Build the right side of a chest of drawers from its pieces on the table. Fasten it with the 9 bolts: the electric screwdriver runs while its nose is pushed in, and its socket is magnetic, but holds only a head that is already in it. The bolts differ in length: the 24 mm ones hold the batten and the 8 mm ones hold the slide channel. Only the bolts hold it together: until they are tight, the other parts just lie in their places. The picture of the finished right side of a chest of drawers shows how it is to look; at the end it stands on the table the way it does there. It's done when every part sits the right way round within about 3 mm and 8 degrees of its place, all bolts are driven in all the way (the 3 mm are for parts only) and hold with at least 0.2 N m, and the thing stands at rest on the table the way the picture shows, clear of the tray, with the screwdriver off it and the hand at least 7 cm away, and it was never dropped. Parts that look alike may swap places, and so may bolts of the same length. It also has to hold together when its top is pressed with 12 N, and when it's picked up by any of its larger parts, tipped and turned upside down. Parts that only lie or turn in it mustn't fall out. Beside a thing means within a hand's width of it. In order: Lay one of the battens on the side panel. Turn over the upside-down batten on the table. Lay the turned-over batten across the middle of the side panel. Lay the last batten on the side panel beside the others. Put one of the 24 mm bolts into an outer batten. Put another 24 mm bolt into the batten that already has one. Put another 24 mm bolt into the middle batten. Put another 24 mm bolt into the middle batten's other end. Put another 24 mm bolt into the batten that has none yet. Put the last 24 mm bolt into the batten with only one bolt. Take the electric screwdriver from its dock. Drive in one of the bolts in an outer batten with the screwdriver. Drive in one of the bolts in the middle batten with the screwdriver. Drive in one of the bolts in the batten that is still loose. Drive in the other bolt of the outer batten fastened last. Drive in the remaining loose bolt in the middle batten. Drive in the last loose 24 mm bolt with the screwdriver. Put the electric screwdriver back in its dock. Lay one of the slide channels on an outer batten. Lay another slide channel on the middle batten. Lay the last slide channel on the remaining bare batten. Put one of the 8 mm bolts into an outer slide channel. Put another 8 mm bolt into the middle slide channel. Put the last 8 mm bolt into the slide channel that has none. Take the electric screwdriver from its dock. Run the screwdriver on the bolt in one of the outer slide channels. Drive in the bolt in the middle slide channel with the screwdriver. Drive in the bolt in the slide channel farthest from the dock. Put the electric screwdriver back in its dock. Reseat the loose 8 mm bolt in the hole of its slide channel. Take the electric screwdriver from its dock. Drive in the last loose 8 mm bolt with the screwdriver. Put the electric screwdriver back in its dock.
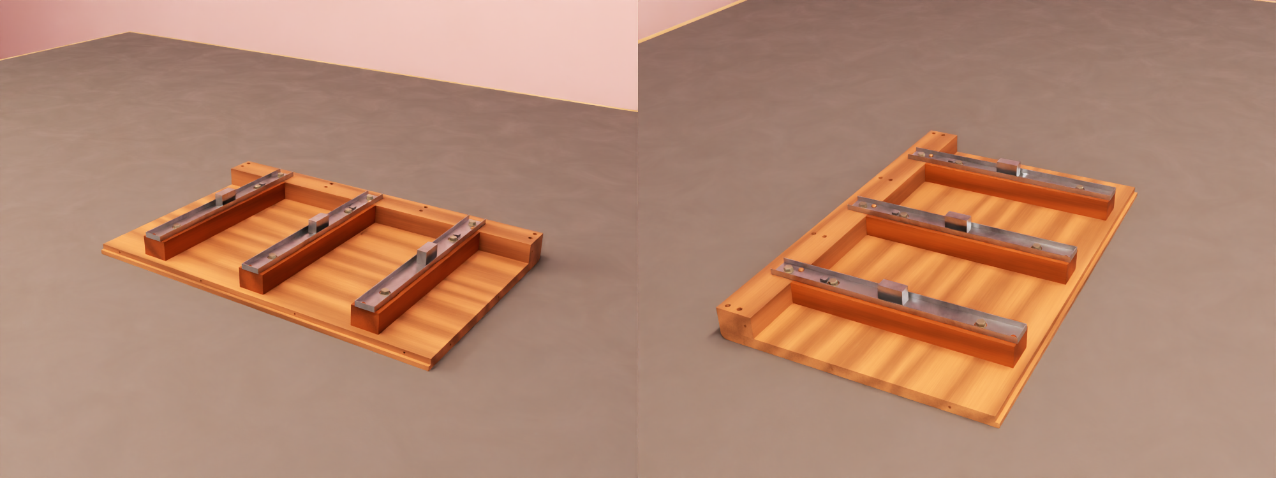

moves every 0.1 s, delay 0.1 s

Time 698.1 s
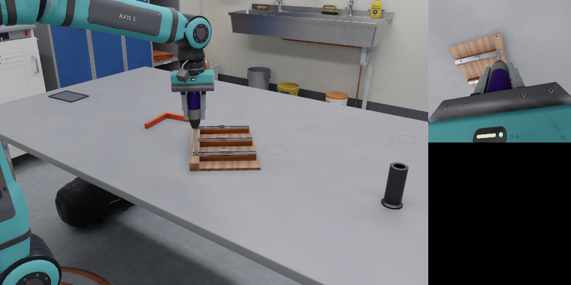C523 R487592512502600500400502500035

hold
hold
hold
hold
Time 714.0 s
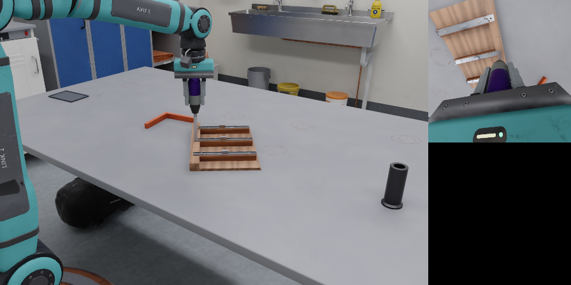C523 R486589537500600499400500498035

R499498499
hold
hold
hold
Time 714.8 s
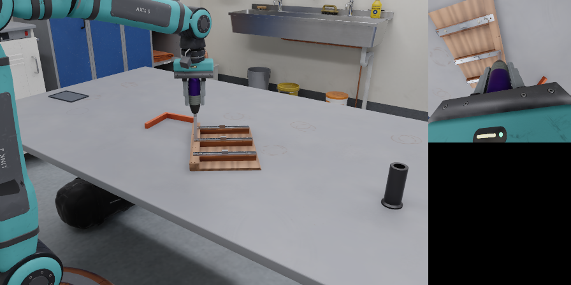C523 R486589537500600499400500498035

hold
hold
hold
hold
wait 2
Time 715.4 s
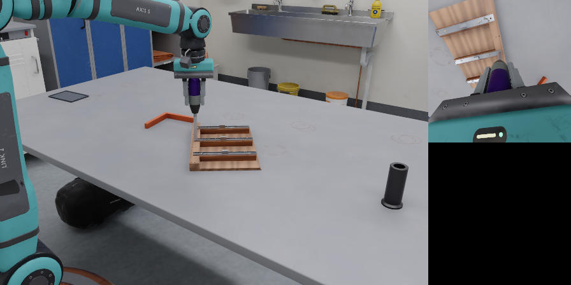C523 R486589537500600499400500498035

hold
hold
hold
hold
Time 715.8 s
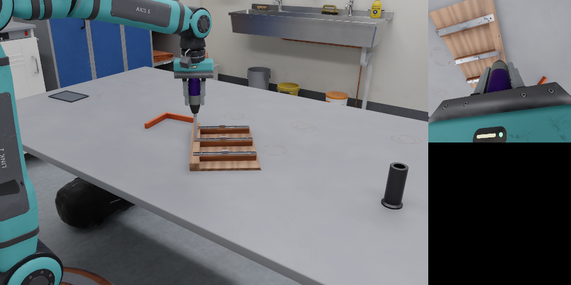C523 R486589537500600499400500498035

hold
hold
hold
hold
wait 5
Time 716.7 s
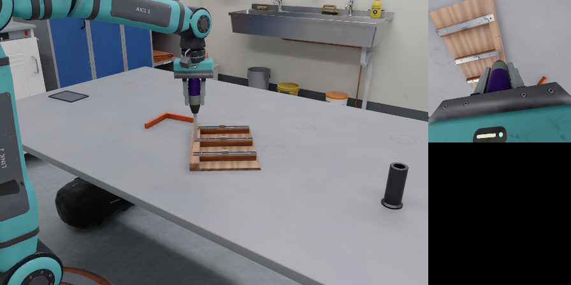C523 R486589537500600499400500498035

hold
hold
hold
hold
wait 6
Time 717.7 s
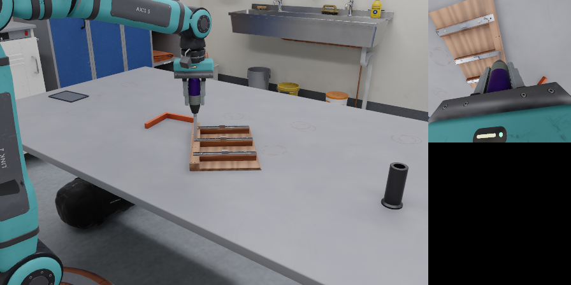C523 R486589537500600499400500498035

hold
hold
hold
R498498499500500499500
R496498499501500497500
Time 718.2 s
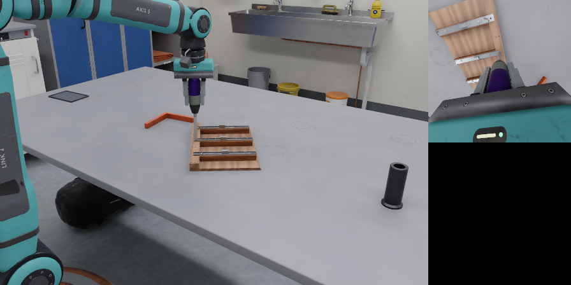C523 R486589537500600499400500498035

R493499499501500493500
R489499498501500490500
R487500498500500487500
R485501498500500485500
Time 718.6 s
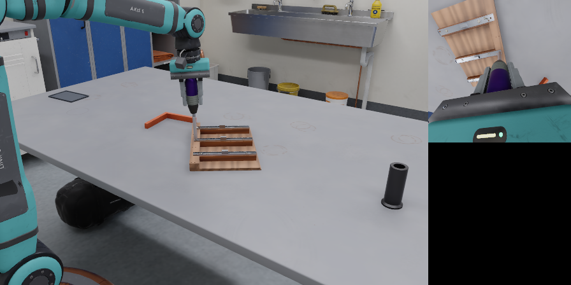C523 R484589537507600499400507498035

R485501499500500486500
R487501499501500488500
R491500500501500492500
hold
